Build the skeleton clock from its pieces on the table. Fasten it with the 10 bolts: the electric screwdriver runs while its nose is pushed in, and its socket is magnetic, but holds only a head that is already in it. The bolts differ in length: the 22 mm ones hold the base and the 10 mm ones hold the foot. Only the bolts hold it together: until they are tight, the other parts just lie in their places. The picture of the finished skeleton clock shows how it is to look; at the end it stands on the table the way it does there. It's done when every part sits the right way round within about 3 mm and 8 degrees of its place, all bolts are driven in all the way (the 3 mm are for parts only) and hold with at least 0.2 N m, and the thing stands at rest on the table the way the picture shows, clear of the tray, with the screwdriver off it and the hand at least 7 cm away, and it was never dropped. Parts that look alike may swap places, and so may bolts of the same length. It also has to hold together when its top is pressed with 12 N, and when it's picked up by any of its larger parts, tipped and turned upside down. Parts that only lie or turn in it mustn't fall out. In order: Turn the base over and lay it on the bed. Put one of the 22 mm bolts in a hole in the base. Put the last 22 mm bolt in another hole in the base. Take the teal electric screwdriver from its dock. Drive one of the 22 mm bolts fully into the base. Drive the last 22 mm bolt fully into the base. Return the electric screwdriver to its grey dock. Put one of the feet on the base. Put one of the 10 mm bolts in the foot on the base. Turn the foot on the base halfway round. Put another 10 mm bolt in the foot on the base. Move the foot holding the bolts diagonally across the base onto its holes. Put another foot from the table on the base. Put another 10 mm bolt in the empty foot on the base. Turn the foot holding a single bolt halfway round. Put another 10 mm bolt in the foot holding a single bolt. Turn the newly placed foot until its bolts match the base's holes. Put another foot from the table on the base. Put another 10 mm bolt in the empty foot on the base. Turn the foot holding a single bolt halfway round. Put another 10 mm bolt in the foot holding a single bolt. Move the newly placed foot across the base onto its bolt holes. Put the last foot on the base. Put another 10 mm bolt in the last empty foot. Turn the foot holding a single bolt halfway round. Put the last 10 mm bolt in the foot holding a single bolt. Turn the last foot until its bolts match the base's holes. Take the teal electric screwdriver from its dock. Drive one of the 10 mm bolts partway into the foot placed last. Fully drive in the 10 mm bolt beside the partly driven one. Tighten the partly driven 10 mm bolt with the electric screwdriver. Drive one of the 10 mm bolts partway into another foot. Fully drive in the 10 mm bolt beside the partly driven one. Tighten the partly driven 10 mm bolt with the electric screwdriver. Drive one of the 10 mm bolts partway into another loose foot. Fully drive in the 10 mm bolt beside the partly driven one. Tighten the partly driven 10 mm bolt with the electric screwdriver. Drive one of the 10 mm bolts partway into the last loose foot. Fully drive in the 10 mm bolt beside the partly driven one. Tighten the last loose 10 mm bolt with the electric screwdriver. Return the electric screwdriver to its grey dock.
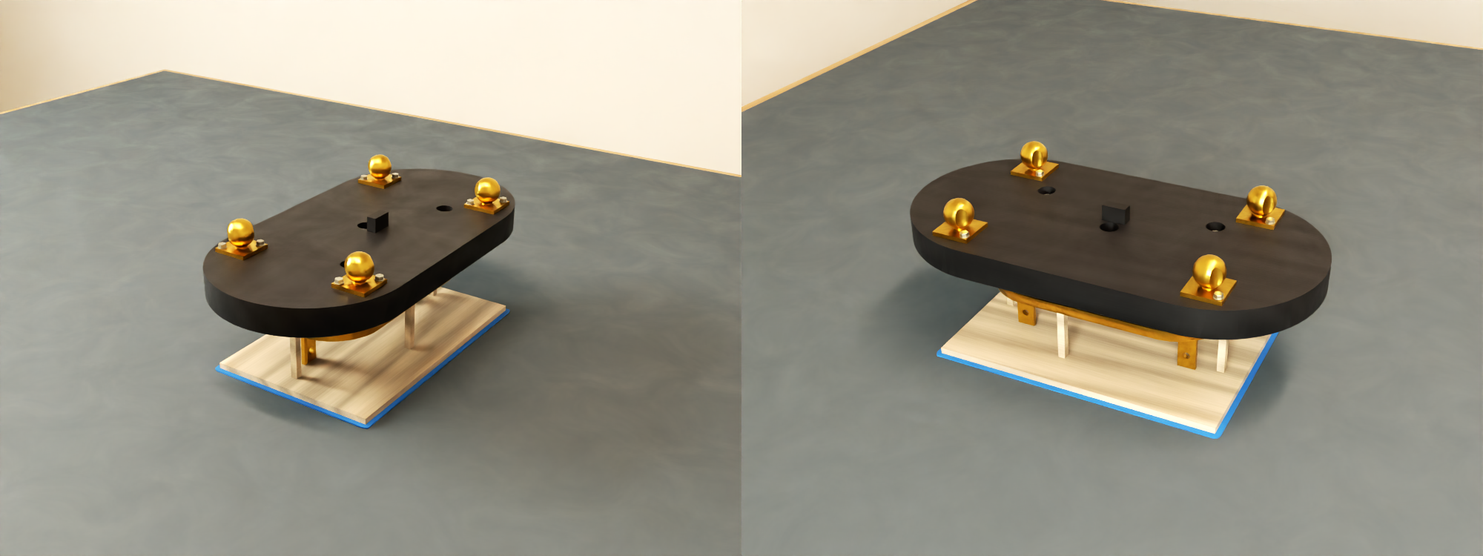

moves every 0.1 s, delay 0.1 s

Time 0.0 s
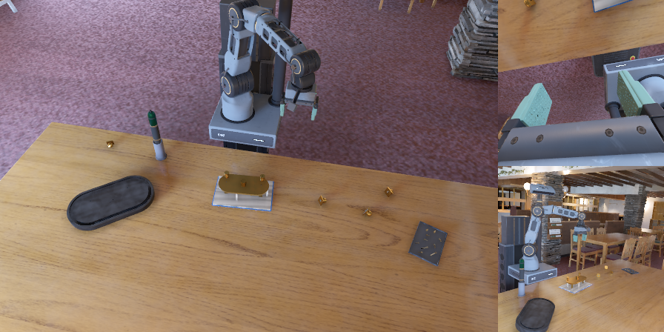C546 R543693495500600500402500520094e498639567

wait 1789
R500496500
R500489500e500490500
R500483500e500480500
R500478500e500474500
R500473500e500472500
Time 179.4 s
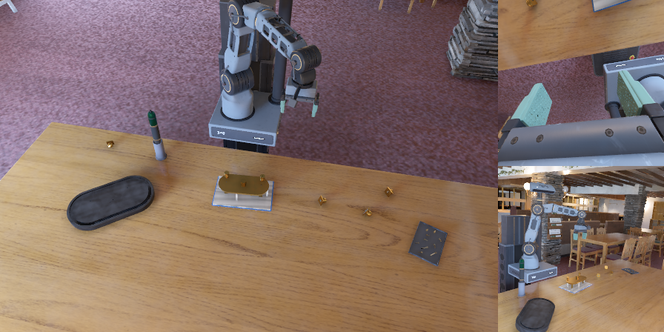C546 R543688495500600500402500520094e498634567

R500469500e500468500
R500469500e500464500
R500468500e500459500
R500470500e500457499
R500474500e501457499
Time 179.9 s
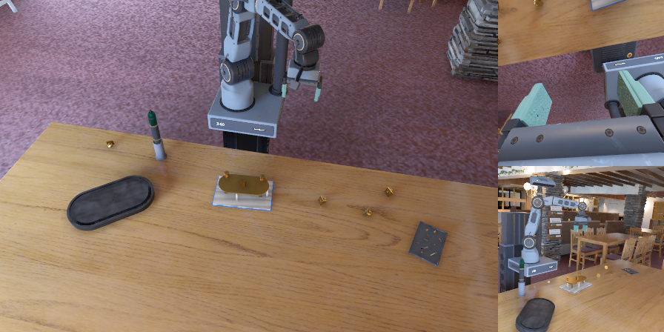C546 R543672495500600500402500520094e497622567

R500480500e501459499
R500486500e501464499
R500493500e501473499
R500498499e501483499
hold
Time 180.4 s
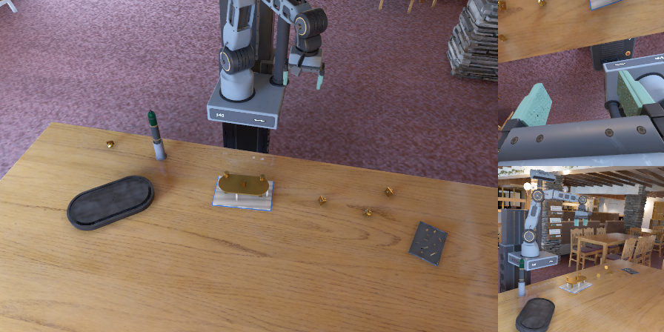C546 R543662496500600500402500520094e497609567

hold
hold
hold
hold
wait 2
B500500498
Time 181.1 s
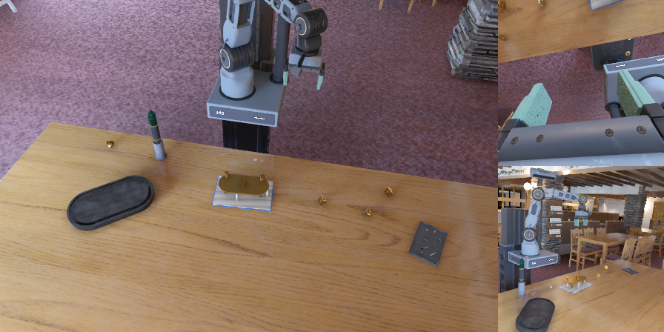C546 R543662495500600500402500520094e498607567

R498499499 B502500492
R493499497500502500500 B504500482
R488500494500504500500 B506500471
R485500493500504500500 B507500460
R484500493500504500500 B509500452
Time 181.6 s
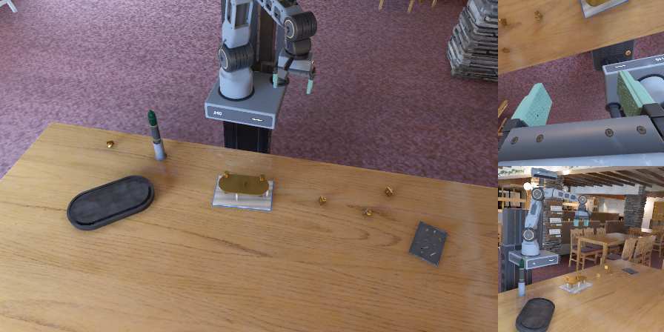C546 R533662489499600500405500530094e495607565

R484500494500504500500 B511499444
R486500495500504500500 B513499437
R488500497500504500500 B513499432
R489500499500503500500 B514499427
R490500499500502500500 B515499423
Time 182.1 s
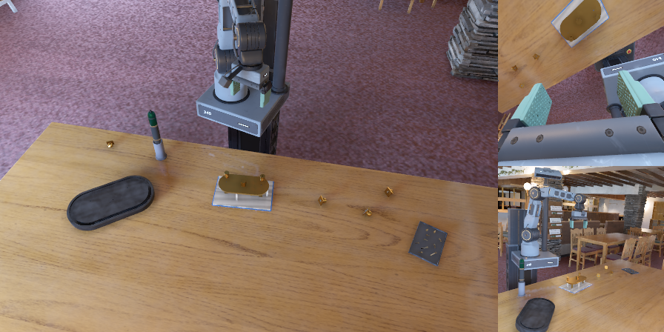C546 R498662475500600500418500558094e486607560

R493500499500502500500 B516499422
R496500500 B516499423
R498499501 B516499423
B515499425
R502500500 B514499429
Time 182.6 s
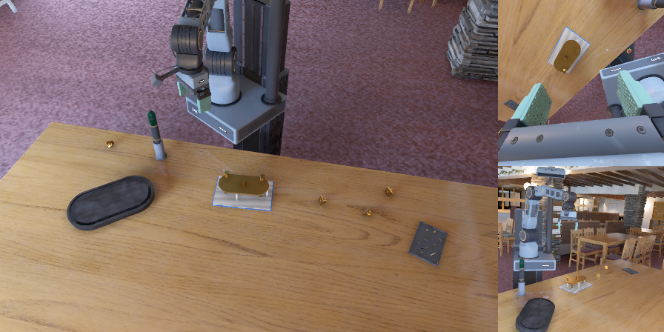C546 R457662472500600500441500580094e473607555

R506500499500499500500 B512499436
R508500498500497500500 B511499442
R509500497500497500500 B510499452
R512499496500497500500 B508499460
R514499494500496500500 B506499470
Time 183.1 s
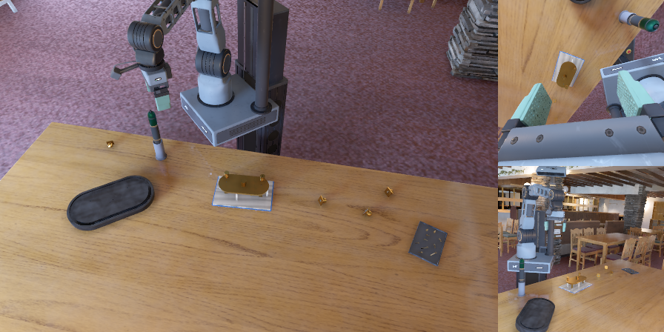C546 R432662475500600500457500590094e463607554

R515500494500496500500 B504500479
R514500494500496500500 B502500490
R515500494500496500500
R514500495500496500500
R509500496
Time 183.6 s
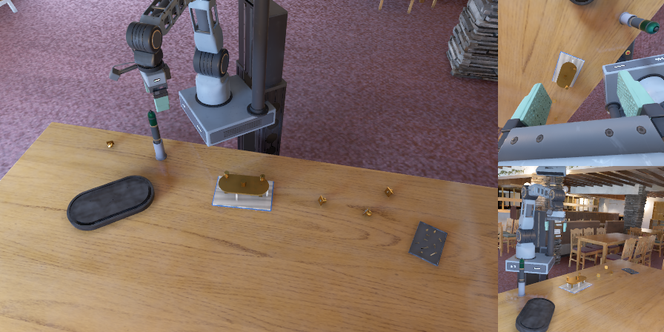C546 R434662473500600501455499589094e460607554

R504500498500499500500
R501500499
hold
hold
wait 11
R498505499501499497500
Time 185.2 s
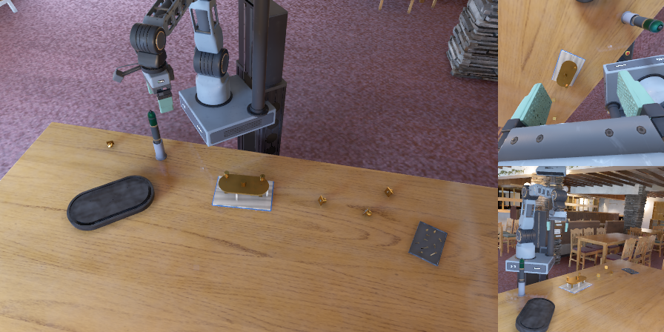C546 R435662472500600501453499588094e461607553

R496511497501498494500
R491521493501496489500
R487530490501494483500
R481537488499494478500
R476541488496494474500
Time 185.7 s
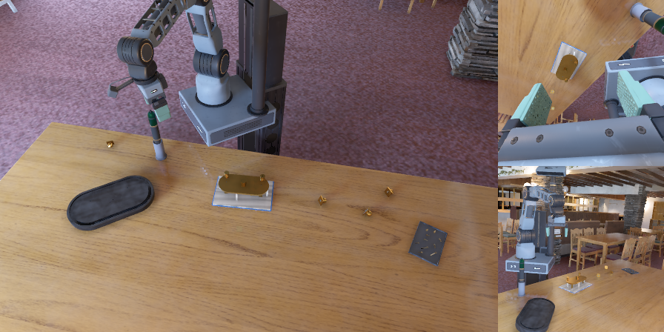C546 R432671470516599503448506585094e456610546

R472541490492496474500
R470539492488498476500
R467538494485500478500
R464537495482503480500
R463535497480505483500
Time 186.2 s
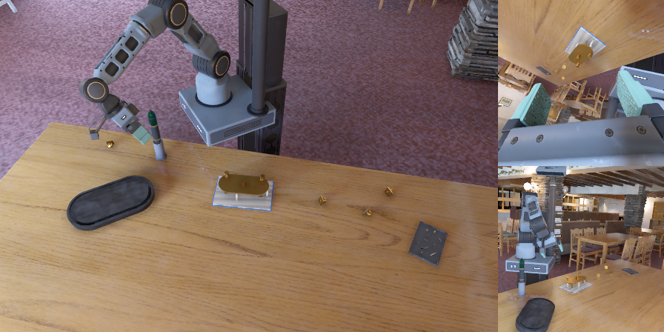C546 R416693464560580489454545577094e436621531

R462533499479507485500
R461533502478509488500
R459533505478511491500
R458531508478513494500
R459530510479514496500
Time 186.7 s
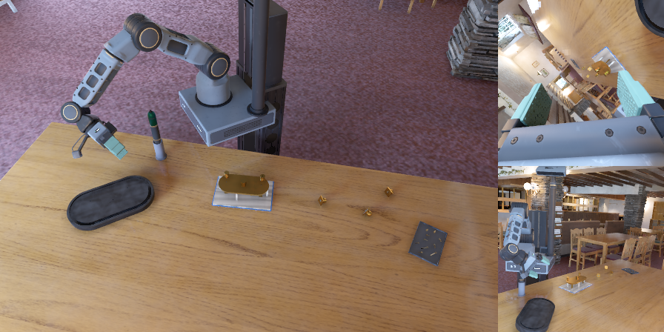C546 R394712465573549453481581555094e414638529

R459531514480515498500
R459531518481517500500
R460531521482518502500
R463531522484517503500
R475528515490512503500
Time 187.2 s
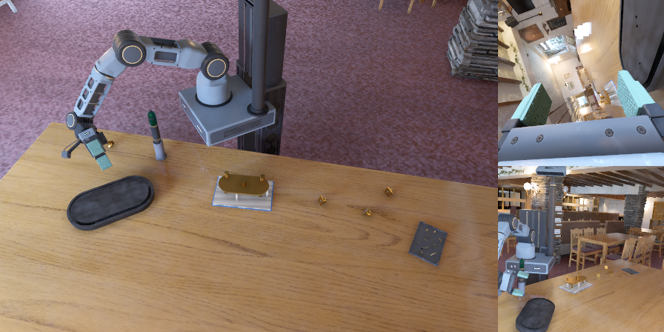C546 R372729474555522419494597523094e398657538

R488524508495507502500
R496518503
R499511501
R500505500
hold
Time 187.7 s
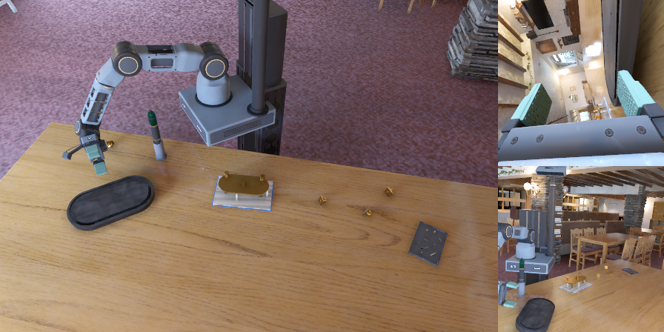C546 R364741479543515411493599513094e393668541

hold
hold
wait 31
R500502500
R501505499
R502510496
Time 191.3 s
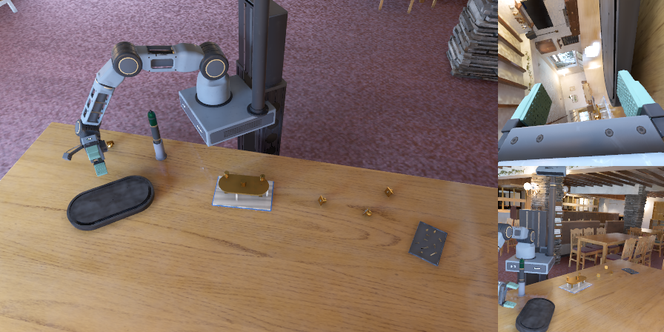C546 R364741478544515411493599514094e393668541

R503517493499499500500
R504521491499498500500
R505521490
R506516488500499500500
R508509486
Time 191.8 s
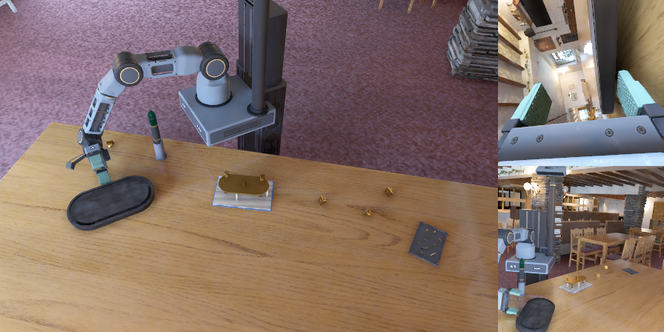C546 R366750475545514412493599512094e392677538

R509504483
R510501482
R509501483
R509501483
R509499485502500501500
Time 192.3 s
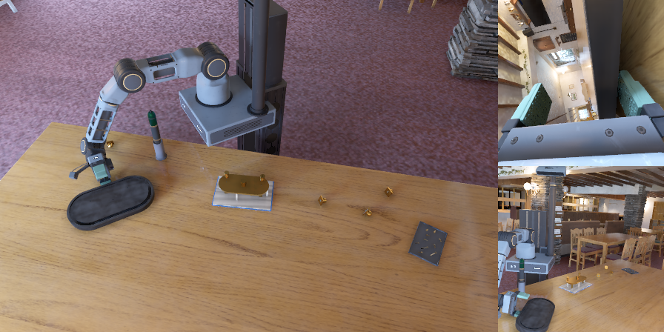C546 R371753466546514412493599512094e395679532

R507496488505500502500
R505493491507500504500
R503492494508500505500
R502493495508500504487
R501496497507500504500
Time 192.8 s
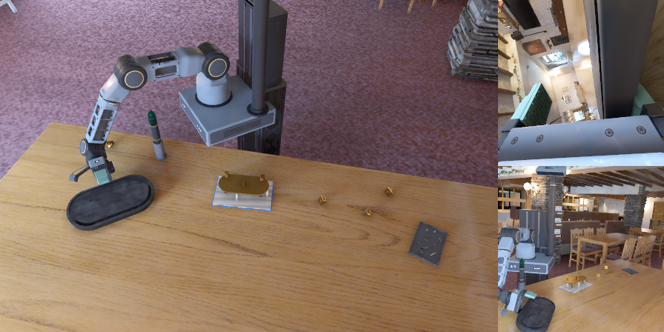C546 R374751459545525414488597522094e398672528

R501499499506500504471
R500501500505500503500
R500502500505500503460
R500502500505500503468
R500502500505500503461
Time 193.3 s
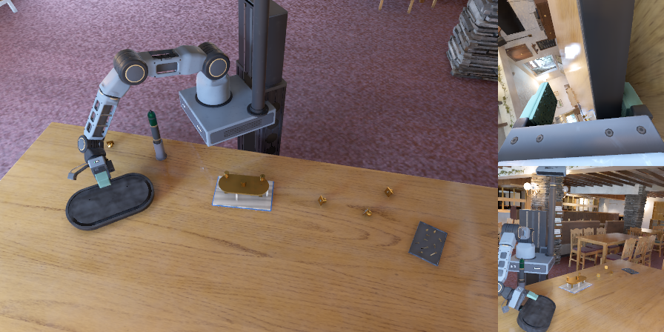C546 R375751458543537418483593533072e399667527

R500503500505500503500
R500502500505500502468
R501502500504500502500
R501501500503500502500
hold
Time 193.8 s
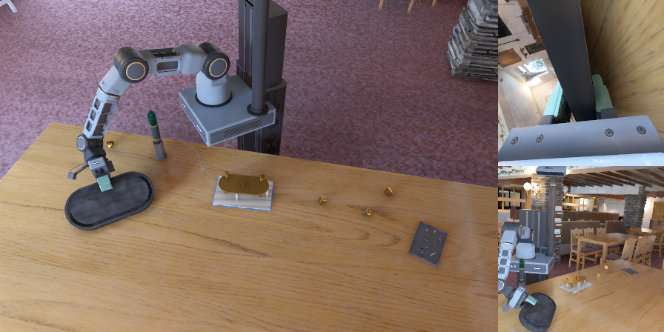C546 R375752458541546421479589541027e401665527

hold
R500500500
hold
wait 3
R500500500500499500490
R500500500500499500490
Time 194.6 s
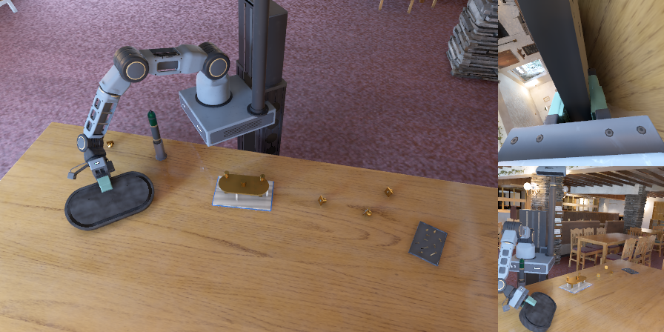C546 R375753458541547422478588542023e401664527

R500500499500500500490
hold
hold
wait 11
R501498499501500501500
R501497497503500502500
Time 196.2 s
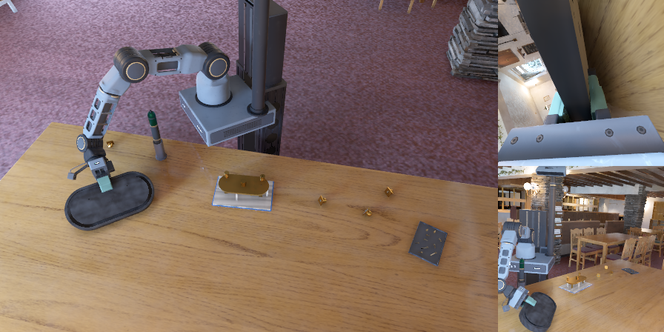C546 R375753458541547422478588542023e401665527

R503493495506500504500
R504489493509500505500
R505484491511500506500
R506481490513500507500
R506480489514499507500
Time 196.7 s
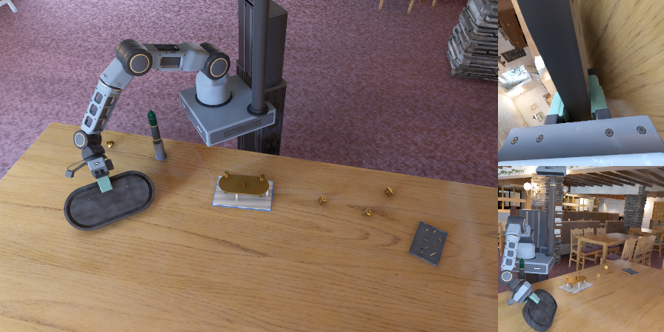C546 R377747455536564432470577557023e405656524

R507480489514499507500
R507481489514499507500
R508482488514499508500
R507484487514499508500
R506486486514500508500
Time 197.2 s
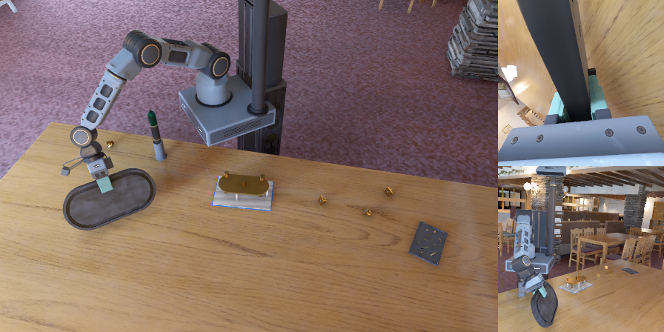C546 R381738449526586455460551576023e416646520

R505487486513500509500
R506489486513500509500
R507490485514500508500
R508490485514500508500
R507490486513500508500
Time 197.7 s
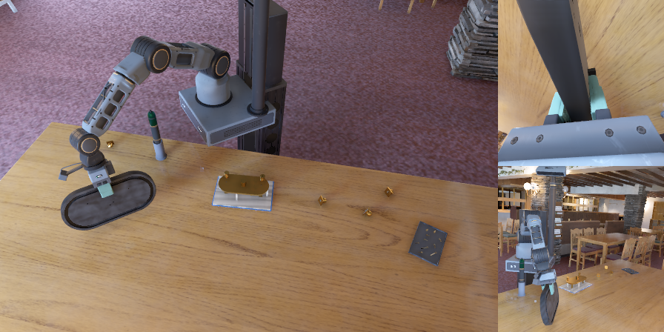C546 R384733441510598482454520586023e423646512

R507491488511500507500
R505492491509500505500
R503494494506500503500
R501497497503500502500
hold
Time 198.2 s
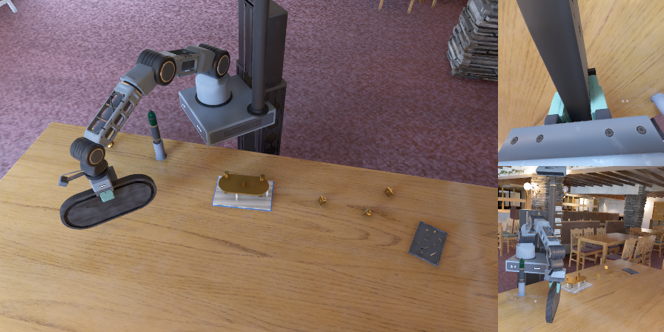C546 R386729435500600500453500588023e428653505

hold
hold
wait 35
B500500501
R503497499 B500500505
R506497497500499500500 B500500511
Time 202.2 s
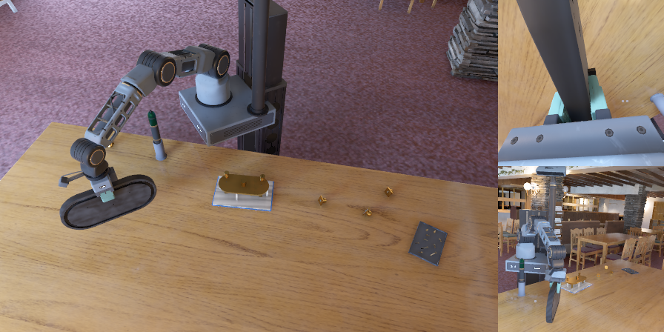C546 R387730435500600500453500588023e428654505

R510498494500498500500 B500500517
R512498493500498500500 B500500523
R512498493500498500500 B500500527
R512498494499497500500 B500500532
R511498495 B500500536
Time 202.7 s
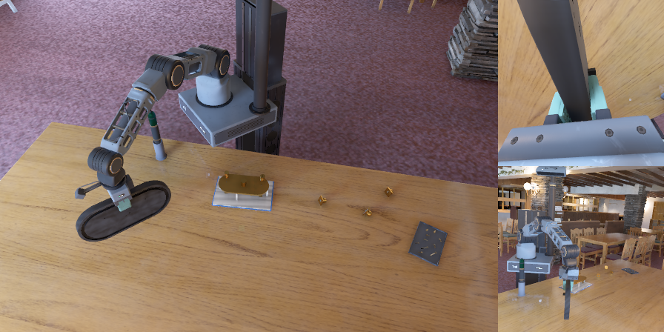C546 R404729425500600500443500582022e435654500

R511497496500498501500 B500500541
R511498496500498501500 B500500545
R511498496500498500500 B500500550
R511498497500498499500 B500500554
R511498498500498500500 B500500557
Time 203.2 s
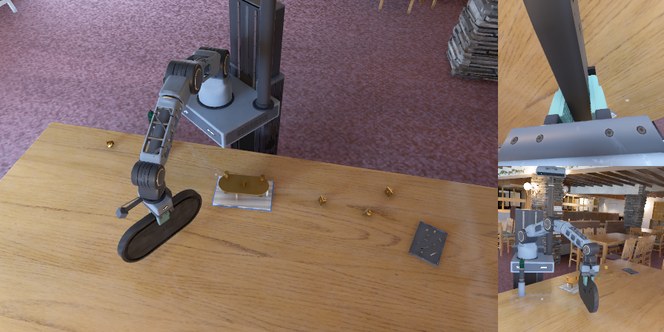C546 R437729413500600500427500568023e451654493

R510498499500498500500 B500500561
R510498499500498500500 B500500565
R510498499 B500500569
R509497500500499500500 B500500571
R508497501500498500500 B500500574
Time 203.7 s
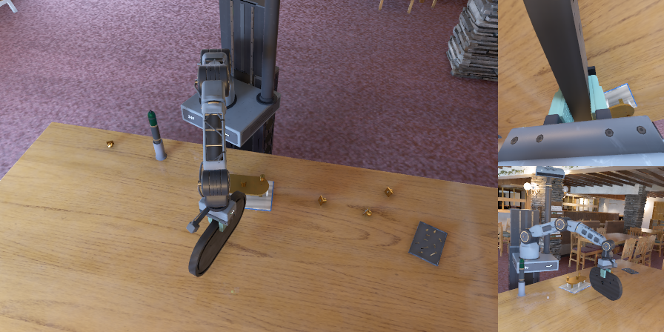C546 R484730408500600500411500545023e474655489

R507498501 B500500577
R508498501499499500500 B500500579
R507498502 B500500582
R505497502500499500500 B500500582
R504497502 B500500584
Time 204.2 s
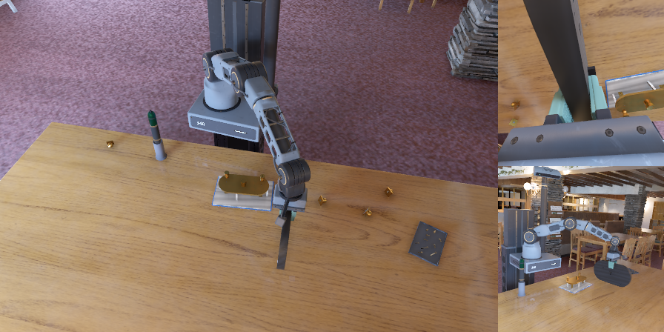C546 R537730418500600500401500514023e501655492

R503498502500499500500 B500500585
R502498502 B500500586
R502498502 B500500586
R500498501 B500500584
B500500585
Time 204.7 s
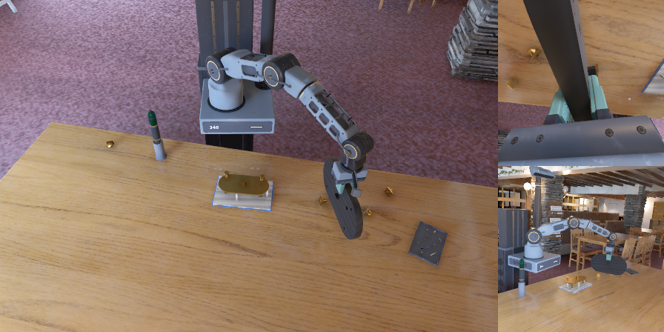C546 R585729447500600500402500480023e527655504

R499498499 B500500583
R498498498 B500500583
B500500582
R498497499 B500500581
R498497497500501500500 B500500576
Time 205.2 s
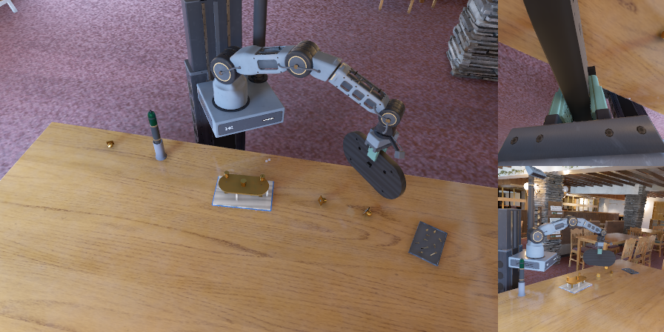C546 R619730486500600500413500451023e546656523

R496498494 B500500575
R496498494500501500500 B500500571
R497498495 B500500570
R498498495500501499500 B500500566
R497498492500502499500 B500500562
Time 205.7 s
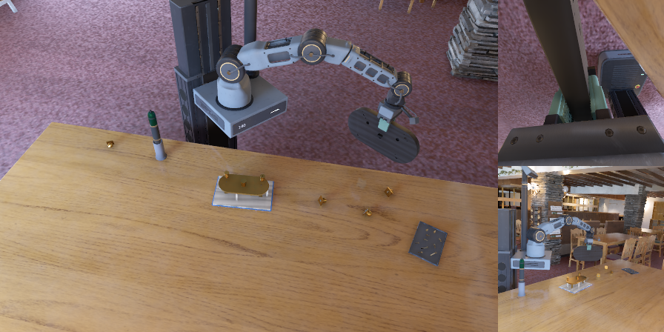C546 R637730526500600500429500430023e558655543

R497497490500502500500 B500500558
R497497490 B500500554
R498498491500501500500 B500500551
R499498490500502500500 B500500546
R499498488500502500500 B500500542
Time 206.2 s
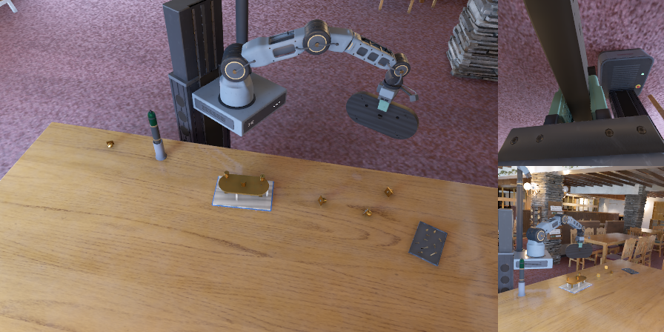C546 R643729555500600500443500418023e562655558

R498498488500502500500 B500500537
R498497488500502499500 B500500531
R499497487500502499500 B500500526
R499498487500503500500 B500500522
R499499487 B500500517
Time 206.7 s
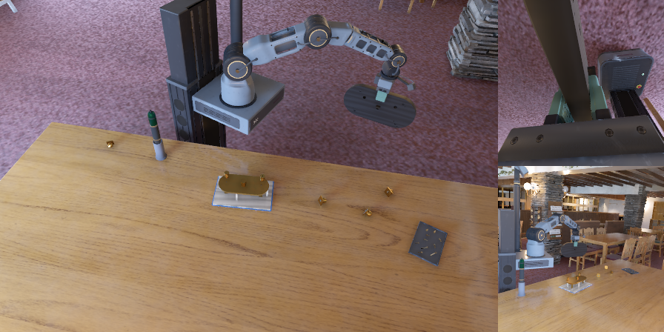C546 R644729569500600500450500413023e563654567

R499499488500502500500 B500500511
R499498487500502500500 B500500506
R500497486500502500500 B498500502
R500498488500502500500 B490500500
R499498492499502500500 B479500499
